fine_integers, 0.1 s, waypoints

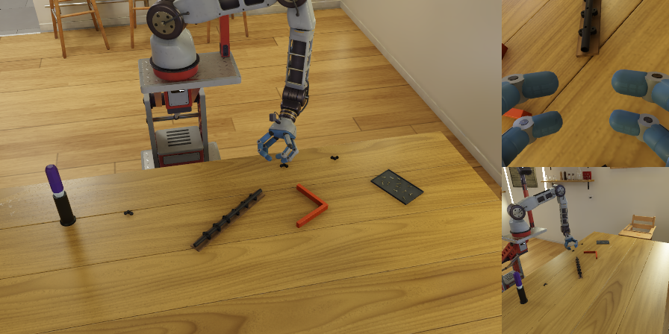R 562 274 69, 69 -47 -55, -69 -66 -29, 39, tips 18 -27 131, 18 28 131, -18 28 131, -18 -28 130. Base. Camera 1806 -79 1125, -75 17 -64, 21 98 1
56248,27440,6858,23693,-12285,14212,3869,1843,-2716,13085,1842,2753,13066,-1842,2756,13051,-1842,-2758,13032,0,0,0

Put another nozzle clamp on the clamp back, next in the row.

53473,31854,5966,25272,-4968,15607,3838,1843,-2729,13086,1842,2759,13058,-1842,2773,13052,-1842,-2770,13027,-1,-30,3
